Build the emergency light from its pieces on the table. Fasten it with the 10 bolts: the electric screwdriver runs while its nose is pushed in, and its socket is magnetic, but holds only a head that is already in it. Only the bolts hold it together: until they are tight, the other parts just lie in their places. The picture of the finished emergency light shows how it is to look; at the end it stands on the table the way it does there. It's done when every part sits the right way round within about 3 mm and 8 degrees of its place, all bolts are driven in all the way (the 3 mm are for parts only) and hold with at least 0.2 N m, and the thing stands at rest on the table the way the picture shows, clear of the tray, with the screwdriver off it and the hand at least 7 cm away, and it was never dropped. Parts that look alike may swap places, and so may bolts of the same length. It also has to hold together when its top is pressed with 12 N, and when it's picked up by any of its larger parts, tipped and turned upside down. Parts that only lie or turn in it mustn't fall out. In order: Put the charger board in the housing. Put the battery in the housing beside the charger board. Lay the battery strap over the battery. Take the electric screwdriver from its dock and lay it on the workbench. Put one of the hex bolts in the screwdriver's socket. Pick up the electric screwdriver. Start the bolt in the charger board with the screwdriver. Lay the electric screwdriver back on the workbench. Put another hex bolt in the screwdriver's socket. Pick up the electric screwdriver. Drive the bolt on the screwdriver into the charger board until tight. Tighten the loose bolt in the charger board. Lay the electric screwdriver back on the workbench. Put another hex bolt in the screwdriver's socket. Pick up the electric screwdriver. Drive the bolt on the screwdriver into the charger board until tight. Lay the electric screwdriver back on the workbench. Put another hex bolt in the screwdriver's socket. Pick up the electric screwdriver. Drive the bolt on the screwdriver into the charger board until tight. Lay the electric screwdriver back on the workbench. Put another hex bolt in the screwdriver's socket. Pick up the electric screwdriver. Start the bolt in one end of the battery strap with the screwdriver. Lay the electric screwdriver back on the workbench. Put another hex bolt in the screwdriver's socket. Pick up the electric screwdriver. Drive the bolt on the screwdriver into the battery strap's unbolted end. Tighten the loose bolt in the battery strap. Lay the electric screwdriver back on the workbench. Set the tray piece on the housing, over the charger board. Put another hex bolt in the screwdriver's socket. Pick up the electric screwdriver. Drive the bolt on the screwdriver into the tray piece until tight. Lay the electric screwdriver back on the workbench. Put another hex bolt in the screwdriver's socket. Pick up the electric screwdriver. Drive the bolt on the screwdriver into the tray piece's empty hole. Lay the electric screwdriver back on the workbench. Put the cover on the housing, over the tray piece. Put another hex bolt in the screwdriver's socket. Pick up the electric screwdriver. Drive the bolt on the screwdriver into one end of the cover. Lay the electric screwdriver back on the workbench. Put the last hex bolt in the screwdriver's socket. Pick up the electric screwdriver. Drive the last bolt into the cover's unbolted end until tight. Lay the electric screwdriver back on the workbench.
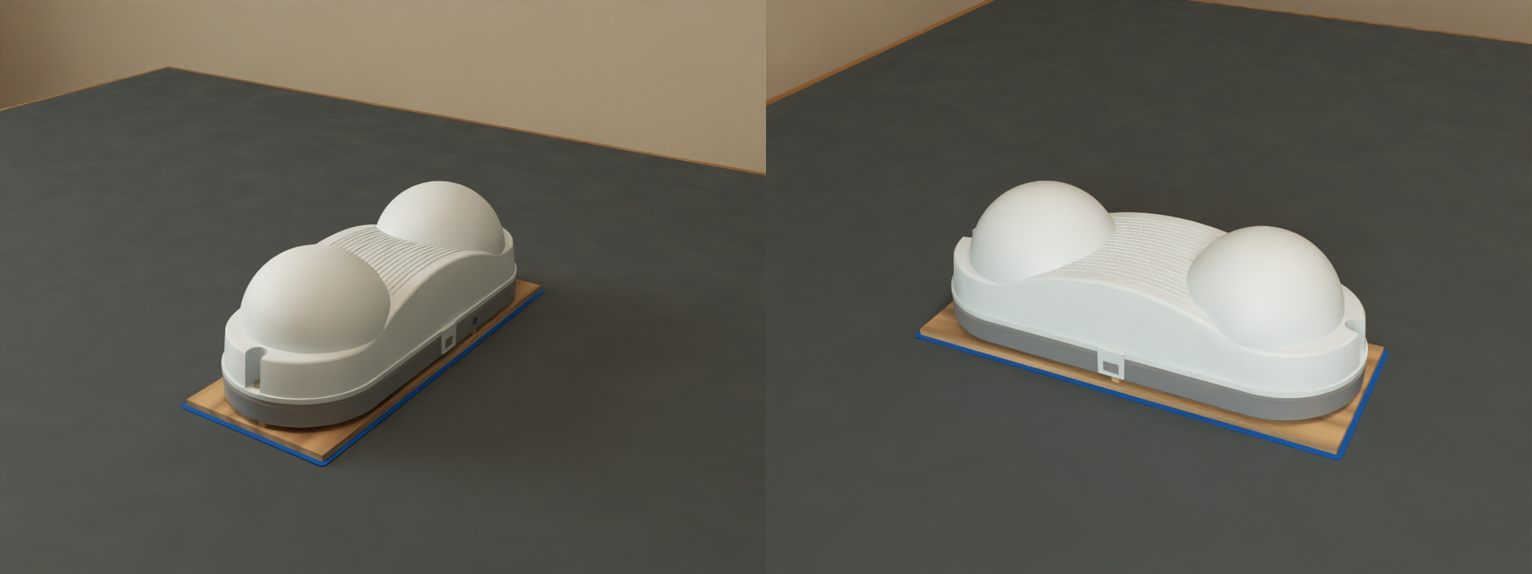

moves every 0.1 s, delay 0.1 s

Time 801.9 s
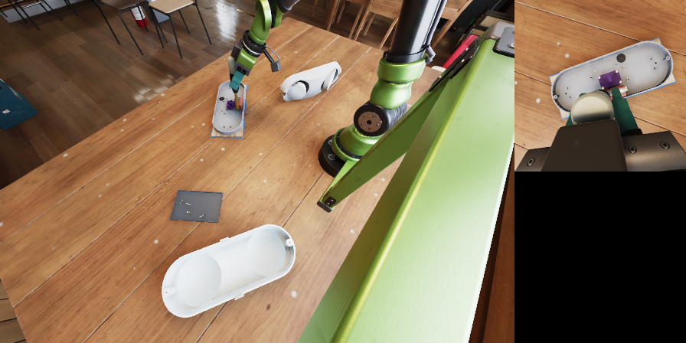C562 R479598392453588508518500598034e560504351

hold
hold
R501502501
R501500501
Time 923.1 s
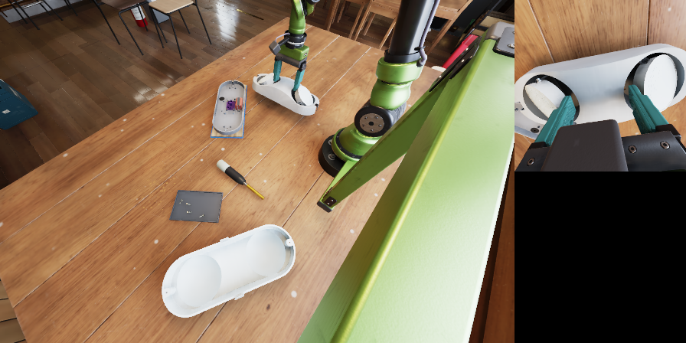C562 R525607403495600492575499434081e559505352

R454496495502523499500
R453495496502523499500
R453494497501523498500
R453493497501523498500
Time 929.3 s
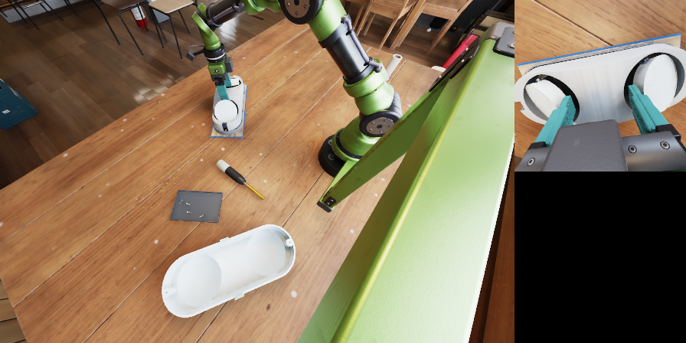C562 R470613398511599500498500400081e521527353

R498501500501501503500
R498501501501501503500
R498501503
R499501503501500503500
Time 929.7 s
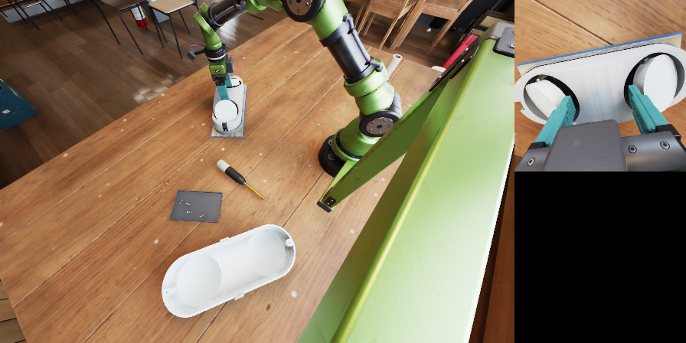C562 R470613398509600500498500400081e521527353

R499502503
R498501502501500502500
R498501502501500502500
R498502501501500503500
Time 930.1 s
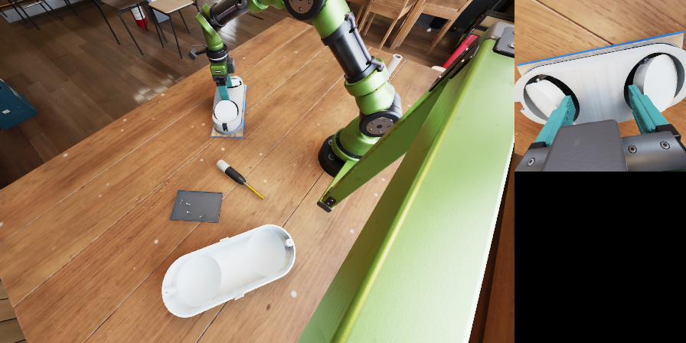C562 R471614399507600500498501400081e522526353

hold
R499501500
R499502500
R500502500
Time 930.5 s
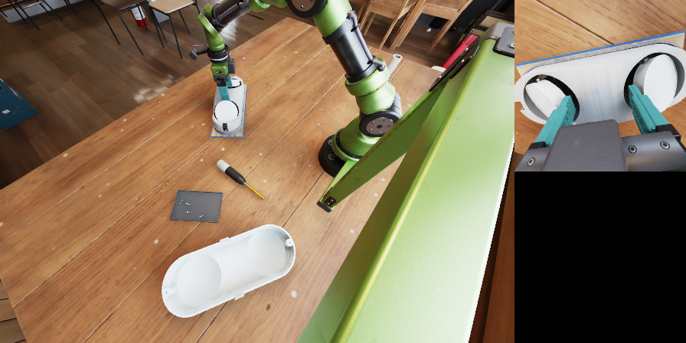C562 R471614399505600501498501400081e523525353

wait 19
R499502500501500501490
hold
hold
hold
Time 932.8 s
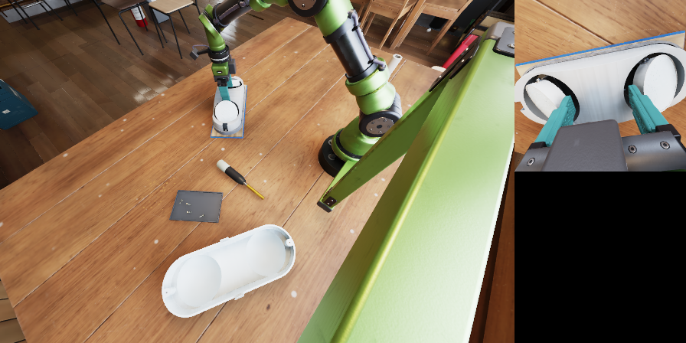C562 R471614399504600501498501400081e523525353

hold
R500502500500500500500
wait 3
R500502500501500500504
hold
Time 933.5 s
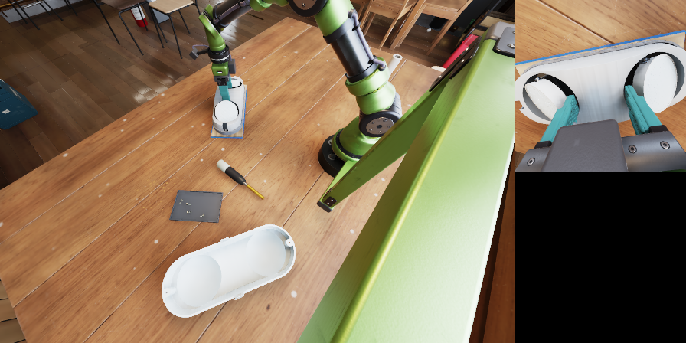C562 R471614399504600501498501400071e523525353

hold
hold
R500501500500501500497
hold
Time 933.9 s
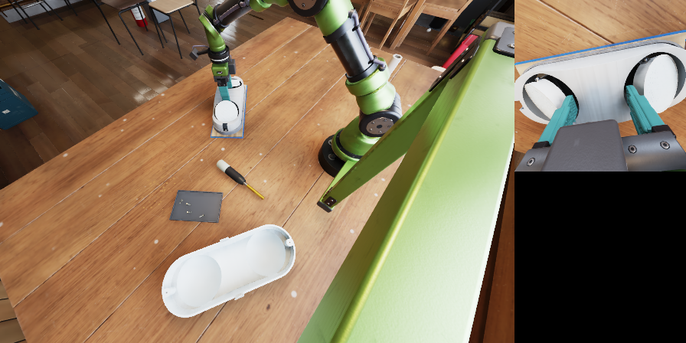C562 R471614399504600501498501400075e523525353

hold
hold
R501501500500499500507
R501501500500499499514
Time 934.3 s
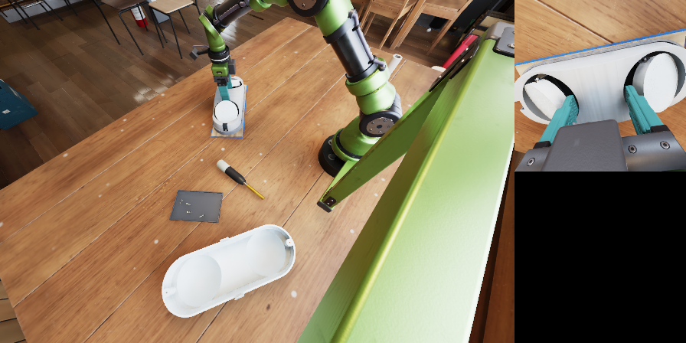C562 R470614398503600501497501400072e523525353

hold
R500501501500500500495
R500499500
hold
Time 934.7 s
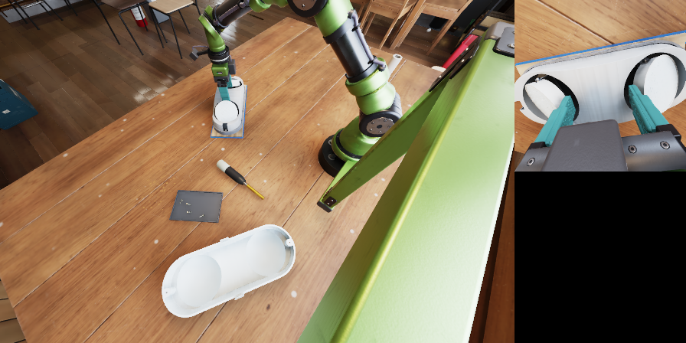C562 R471614399504600501498501400081e523525353

R500501500
hold
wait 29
R500499500
R500496500
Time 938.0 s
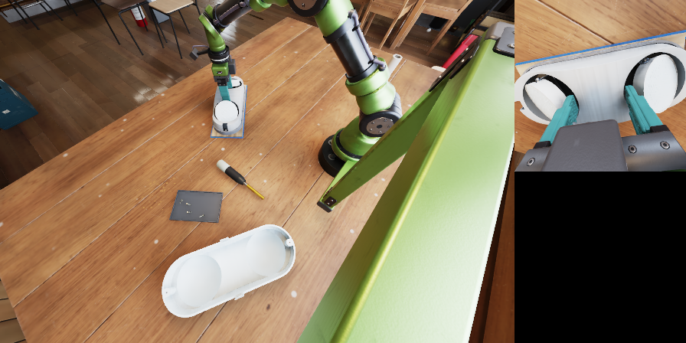C562 R471614398504600501498501400072e523525353

R499491500
R499487500
R499485500
R500485499
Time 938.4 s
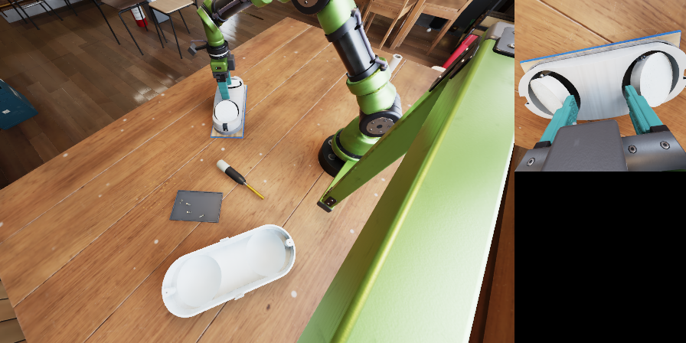C562 R470610398504600501498501400072e524524352

R499486496499496500500
R497486493499492501500
R496487487499485502500
R495490481499477502500
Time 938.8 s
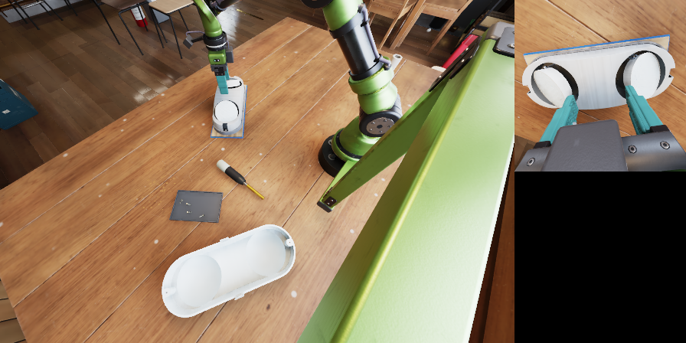C562 R470603396503600500507500400072e526521351

R493492477498471503500
R492494473498468504460
R492496472498468504460
R491497472498467504460
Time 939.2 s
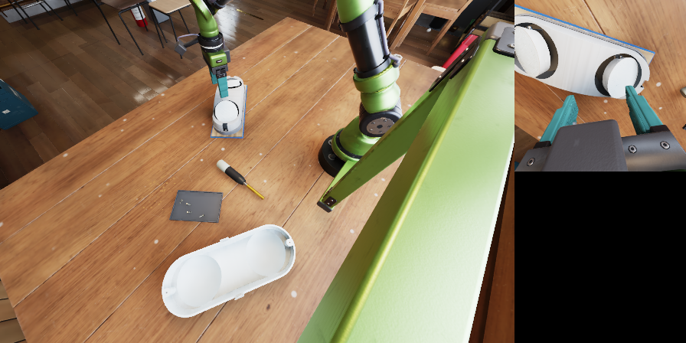C562 R466600385498600498550500413072e530517349

R491498473499467505500
R491499473499467505460
R491500473499467505460
R492500472500467505500
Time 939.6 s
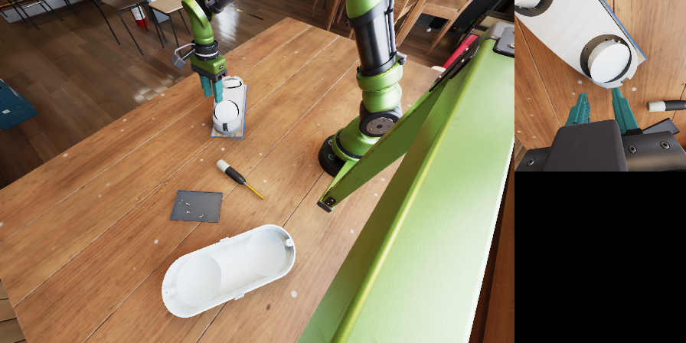C562 R462599373492600494586504449032e533515348

R493500472500467506500
R493501472500467506500
R492502472500468507500
R491503471501468507500
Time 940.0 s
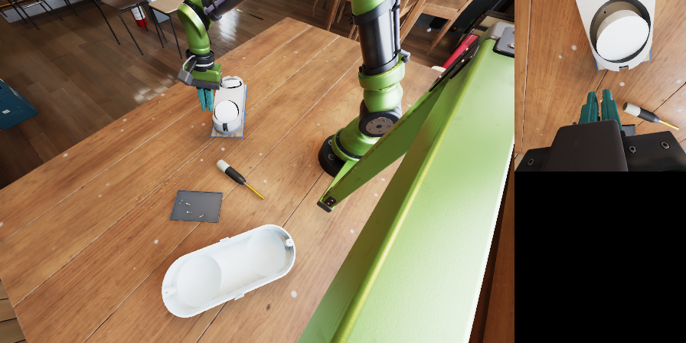C562 R459600360487599490599512498009e535513347

R491503472501467507500
R491503472501467507500
R491503472502468508500
R492504471502468509500
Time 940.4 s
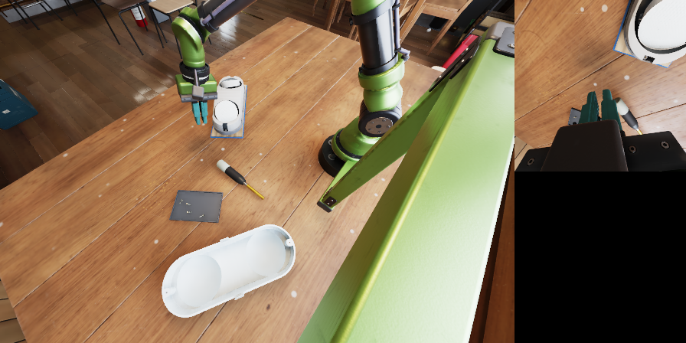C562 R455601348483597484586523546009e535513347

R492505470502468509500
R493507470503468509500e496504506
R493508470503468510500
R493508470503468510500
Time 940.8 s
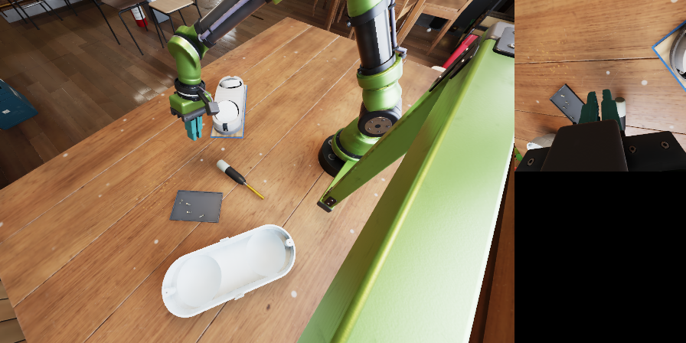C562 R452604334479595479549529582009e534515348

R492509470503469510500
R491510470503469511500
R491510471503469512500
R492510471504469512500
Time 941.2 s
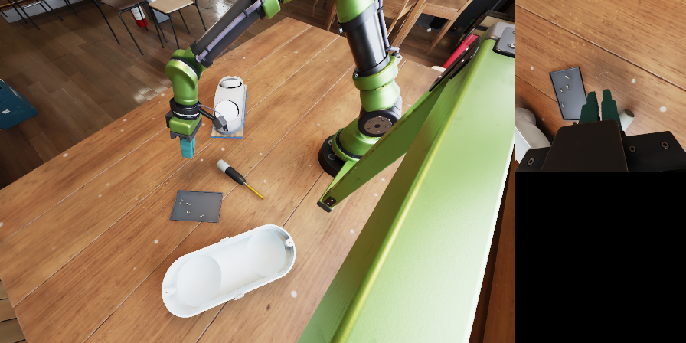C562 R448608321475593472500529596009e530518350

R492511470504469512500
R491513469504469513500
R491515470504470513500
R492515471504472513500
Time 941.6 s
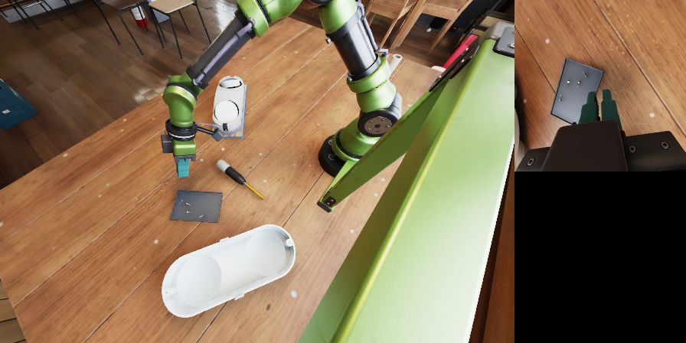C562 R444614307473590466451518585009e524523352

R493514475504476512500
R495512478503480510500
R497509484502486507500
R497507491501491504500
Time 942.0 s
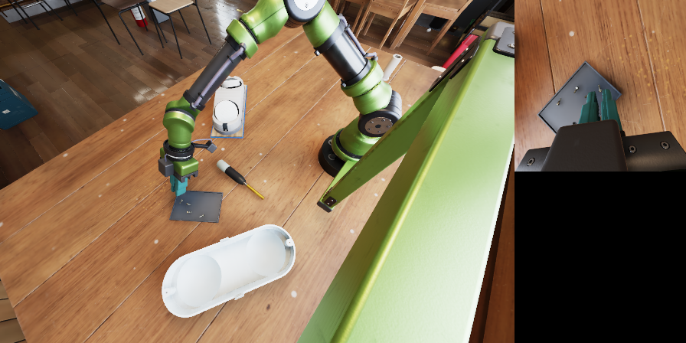C562 R441620297471587461422503563009e518530352

R498503496501496502500
R500501499500499501500
hold
hold
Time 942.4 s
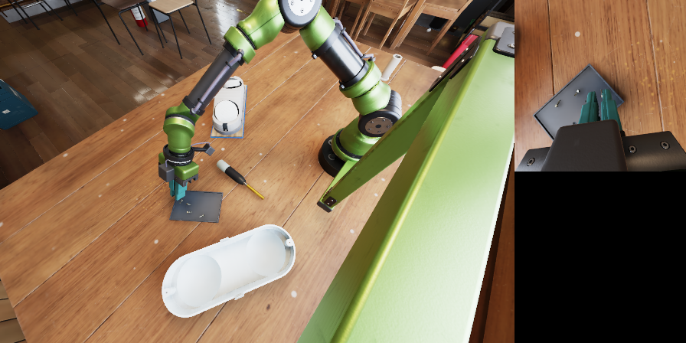C562 R441621295471587460419500558009e516532352

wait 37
R499501499
R498504498
R497508496
R495513493500499500500
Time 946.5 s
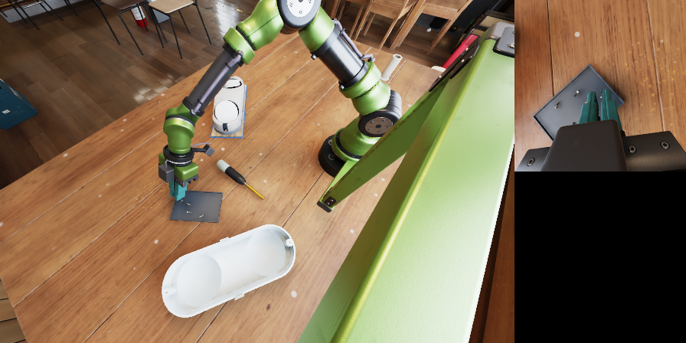C562 R440622295471587460419500559009e516533351

R495515492
R496514493500499500500
R497511494
R497507497
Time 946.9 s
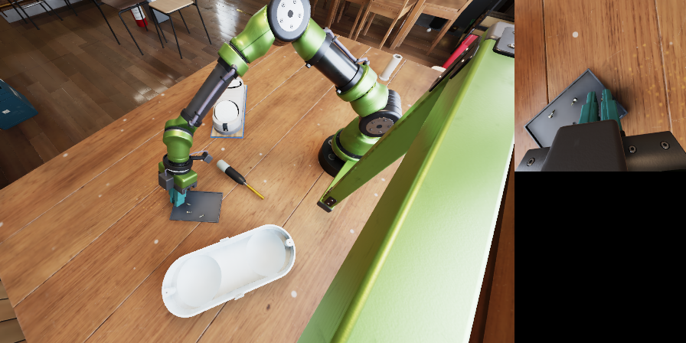C562 R438628292472587459418500557009e512537349

R498504498
hold
hold
R501501499500500500497
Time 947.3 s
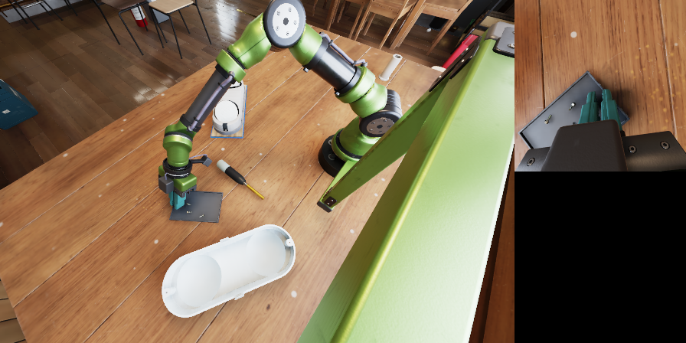C562 R438630291472587459418500557009e511539348

hold
hold
hold
R499501500500500500497
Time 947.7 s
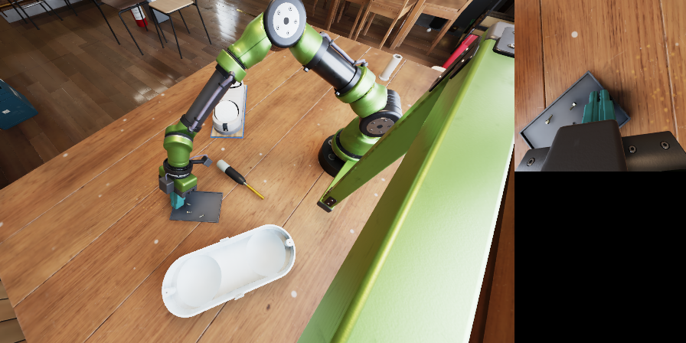C562 R438630290472587459418500557003e511539348

hold
hold
R500501500500500500504
hold
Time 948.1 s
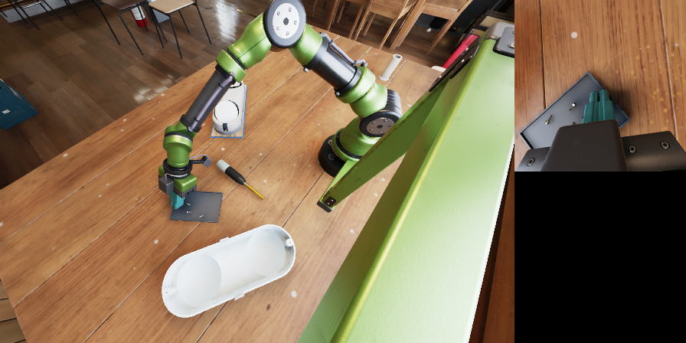C562 R438630290471587459418500557002e511539348

hold
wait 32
R500501500500500500490
R500499500
R500496500
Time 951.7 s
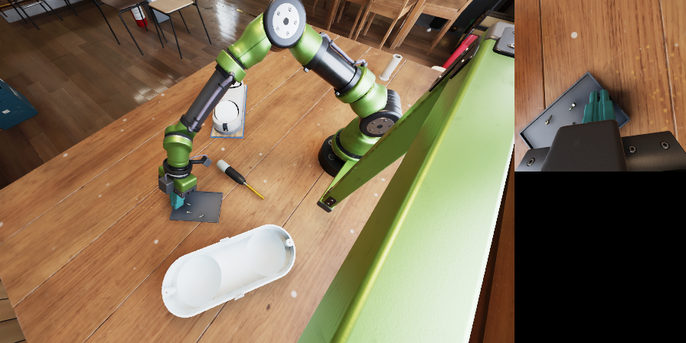C562 R438630290471587459418500557002e511539348

R501491500500499500500
R503488500500498500500
R507486500501496500500
R514483500502492500500
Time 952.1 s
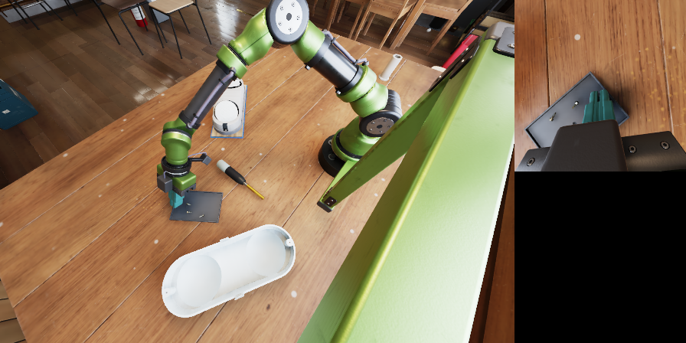C562 R438626290472587459417500556002e512537349

R524482499503486500500
R534483499504481500500
R542486499505477500500
R547488498506473500500
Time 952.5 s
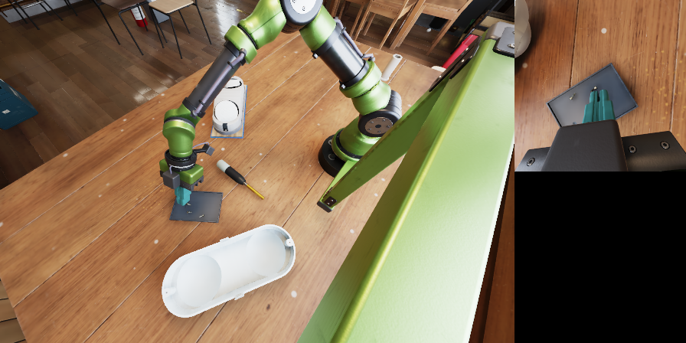C562 R449619290480589458408497539002e517531352

R550492499506471501500
R551496501506471501500
R552500501507470500500
R552504500507470500500
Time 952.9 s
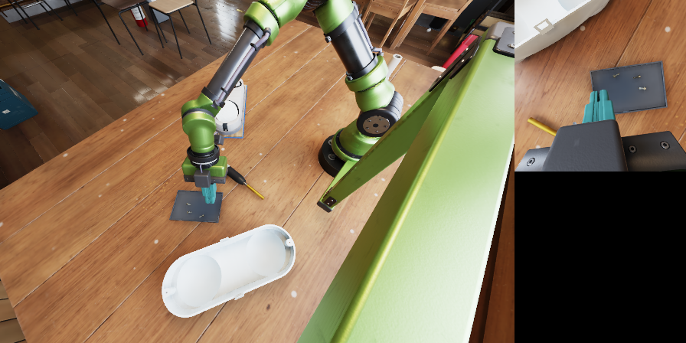C562 R470615290495592461400494497002e525524356

R551508500506471500500
R549511500506472500500
R545514501506474500500
R541516501506476500500
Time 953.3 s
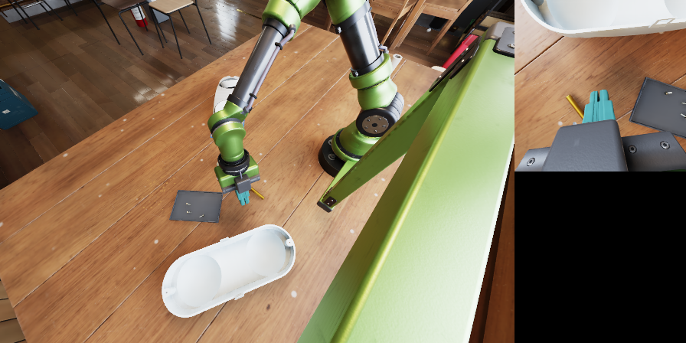C562 R493618290510595472412496453002e529520356

R534516501505480500500
R526515501503484500500
R517512500502489500500
R510508500501494500500
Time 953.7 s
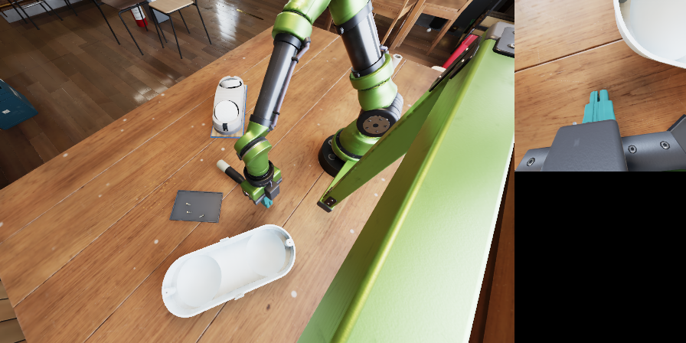C562 R508625290517597483431500428002e528520352

R505504500
hold
R500501500500500500500
hold
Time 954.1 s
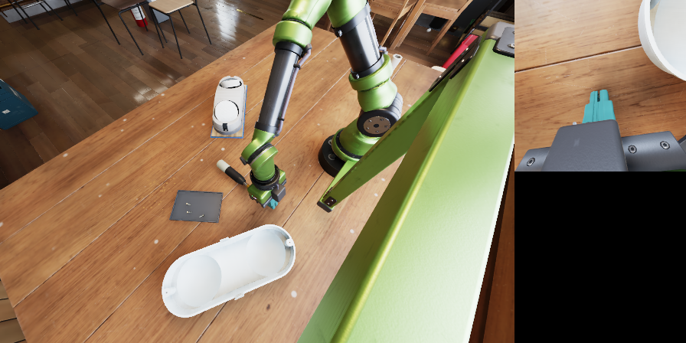C562 R511627290518597485435500424002e527520351

R500500500
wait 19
R499500501
R497501502
R495502503
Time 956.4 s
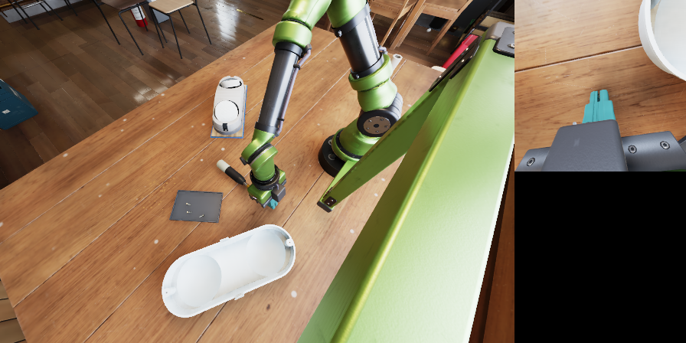C562 R511627290518597485435500424002e527520351

R495503503500499500500
R496502503499499499500
R497501502498500498500
R498500501497500496500
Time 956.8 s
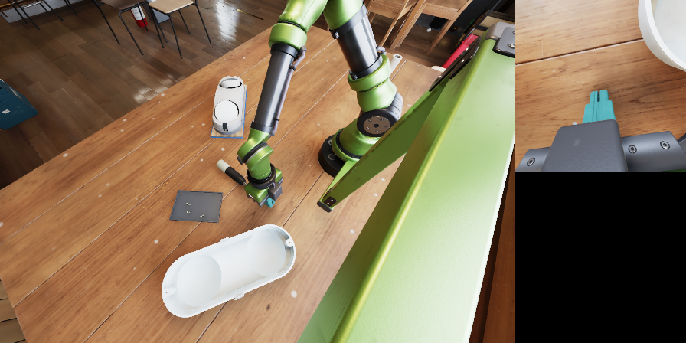C562 R509628292519597485436500424002e526522353

R498499501496500495500
R498500501494500494500
R499500501494500493500
R498500500495500494500
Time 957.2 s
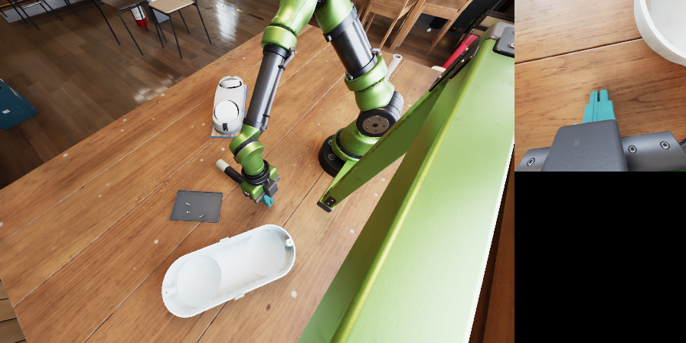C562 R508628292526594478435500424002e524526358

R497500499497500496500
R495500499
R495501498499500499500
R496501498
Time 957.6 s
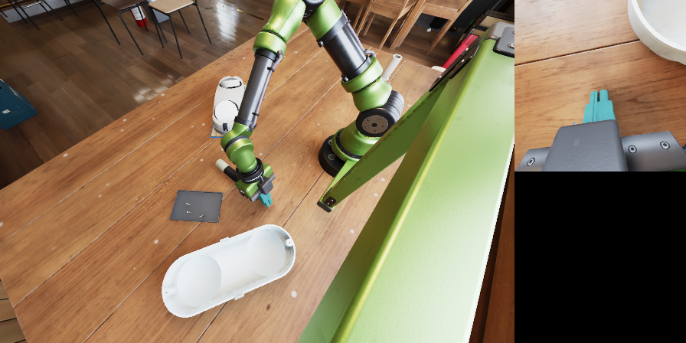C562 R507628292532591473435500424002e521530361

R496500499499500499500
hold
R500500503
R502501504
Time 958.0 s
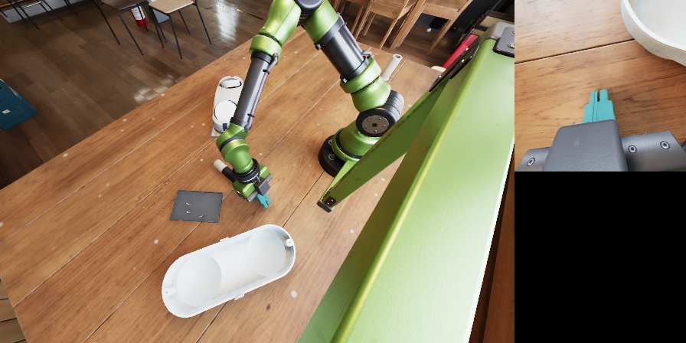C562 R506628291534590472436500424002e520532362

R502501505
R502500506500500499500
R502500505
R501500505499500499500
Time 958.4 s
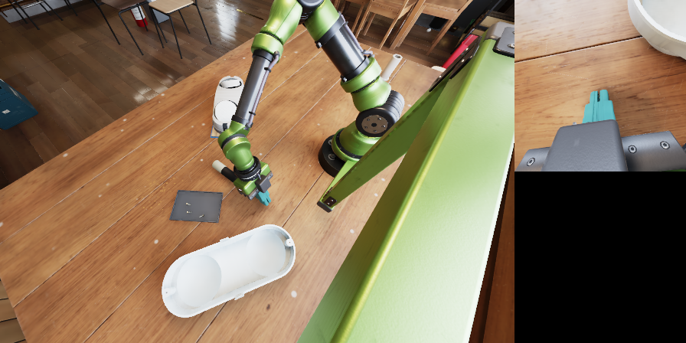C562 R507629293534589471436500423002e521532363

R500500504499500499500
R499499503498501498500
R499499503497501496500
R499499502496500495500
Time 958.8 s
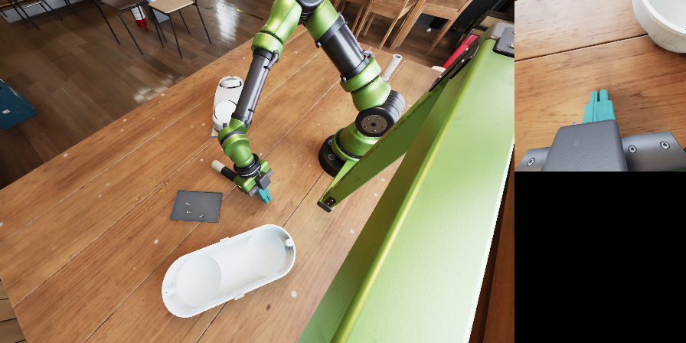C562 R507628295536588469435500424002e521533366

R498498501495500495500
R498498501495500495500
R498498501496500495500
R499498500498500496500
